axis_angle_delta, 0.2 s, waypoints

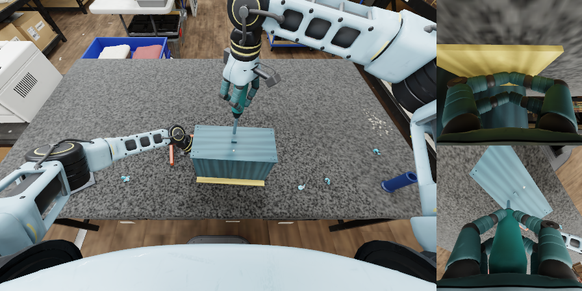R 470 -53 1098, 1 1 -100, -71 70 0, 8, tips 21 -11 128, 19 13 129, -19 6 128, -19 -8 128. L 463 12 773, -4 -66 -75, 100 -6 0, 0, tips 18 5 106, 19 -6 106, -19 -6 108, -19 6 108. Base. Head 0 58. Camera 120 0 1435, 53 0 -85, 0 -100 0

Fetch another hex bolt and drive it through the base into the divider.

right position: 0.1 0.0 -0.5; rotation: -0.52 0.86 -0.04 0.4; gripper: 0.0; thumb: -0.3 2.1 -1.2; index: 0.0 -3.3 -2.2; middle: 0.0 -2.7 -2.0; ring: 0.0 2.8 -2.0
left position: -0.1 0.1 -0.6; rotation: -0.86 0.50 -0.05 0.5; thumb: 0.0 -0.1 0.0; index: 0.0 0.4 -0.1; middle: 0.0 0.5 -0.3; ring: 0.0 -0.5 -0.3
base: 0.0 0.0 0.0
